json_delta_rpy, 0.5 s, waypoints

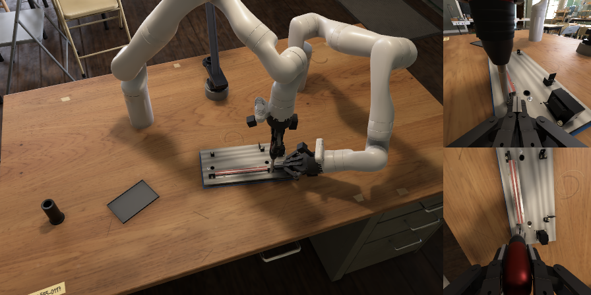R 464 47 178, 0 -1 -100, -94 34 0, 33. L 464 84 40, -47 -78 -41, -86 51 0, 0. Camera 1155 -357 1109, -60 20 -77, 31 95 0

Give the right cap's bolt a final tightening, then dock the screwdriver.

{"right": {"position": {"x": -1.0, "y": 0.1, "z": -4.0}, "rotation": {"roll": 0.6, "pitch": -0.1, "yaw": 0.1}, "grip": 0.27}, "left": {"position": {"x": -2.5, "y": -4.5, "z": -2.0}, "rotation": {"roll": 0.0, "pitch": 0.2, "yaw": -0.2}, "grip": 0.01}}
